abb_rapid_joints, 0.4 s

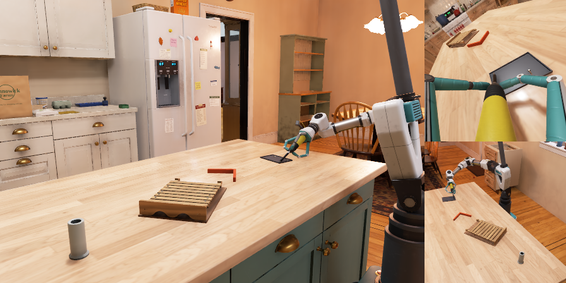R joints 88 75 -95 95 -32 49 -120, 615 -200 37, 21 83 -52, 37 -56 -74, 20, tips 0 -17 166, 15 7 166, -13 7 166. Torso joints 171. Base. Camera -199 1302 446, 65 -73 -20, -75 -66 -1
MoveAbsJ [88.4,74.7,-94.6,95.4,-31.7,49.3,-119.6], vmax, fine, tool0;
g_MoveTo 19.6;
Set_thumb [0.0,-17.0,165.7];
Set_index [15.1,7.3,165.8];
Set_middle [-13.0,6.9,165.6];
Set_torso [170.5];
Set_base [0.0,0.0,0.0];

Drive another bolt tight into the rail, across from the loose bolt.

MoveAbsJ [88.8,74.1,-94.6,95.7,-32.8,48.6,-118.1], vmax, fine, tool0;
g_MoveTo 5.2;
Set_thumb [0.0,5.7,150.0];
Set_index [-11.9,-10.7,141.8];
Set_middle [5.9,-4.7,150.8];
Set_base [0.1,0.0,0.0];
